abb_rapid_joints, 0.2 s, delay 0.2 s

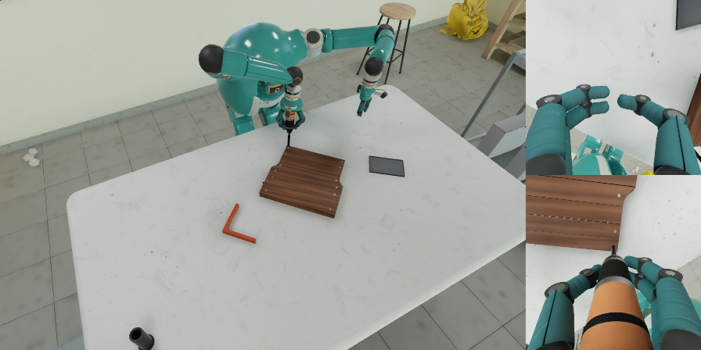R joints 151 55 -108 118 -62 66 30, 408 -58 163, 0 0 -100, -63 -78 0, 25, tips 0 -22 145, 12 22 146, -12 19 146. L joints 88 90 -51 120 -82 92 -1, 441 299 121, 1 0 -100, 57 -82 0, 9, tips 0 14 129, 12 -13 130, -12 -13 130. Torso joints 372. Base. Camera 1275 -611 1065, -58 28 -77, 45 89 -1
T_ROB_R: MoveAbsJ [151.0,54.9,-108.3,117.8,-62.0,66.2,30.1], vmax, fine, tool0;
T_ROB_R: g_MoveTo 25.2;
T_ROB_R: Set_thumb [0.0,-21.7,145.0];
T_ROB_R: Set_index [11.5,22.2,146.2];
T_ROB_R: Set_middle [-11.5,18.9,145.8];
T_ROB_L: MoveAbsJ [88.0,89.9,-50.9,120.2,-82.3,91.9,-1.3], vmax, fine, tool0;
T_ROB_L: g_MoveTo 9.5;
T_ROB_L: Set_thumb [0.0,13.8,129.3];
T_ROB_L: Set_index [11.5,-12.8,130.5];
T_ROB_L: Set_middle [-11.5,-12.6,130.5];
Set_torso [371.9];
Set_base [0.0,0.0,0.0];

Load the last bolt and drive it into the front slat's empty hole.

T_ROB_R: MoveAbsJ [150.7,54.8,-108.4,118.3,-62.5,65.8,30.5], vmax, fine, tool0;
T_ROB_R: g_MoveTo 10.4;
T_ROB_R: Set_thumb [0.0,-6.8,139.1];
T_ROB_R: Set_index [11.5,7.2,141.2];
T_ROB_R: Set_middle [-11.5,11.8,143.6];
T_ROB_L: MoveAbsJ [88.0,90.0,-50.9,120.3,-82.3,91.8,-1.3], vmax, fine, tool0;
T_ROB_L: g_MoveTo 10.0;
T_ROB_L: Set_thumb [0.0,13.5,129.2];
T_ROB_L: Set_index [11.5,-12.9,130.6];
T_ROB_L: Set_middle [-11.5,-12.5,130.5];
Set_base [0.1,0.1,0.0];
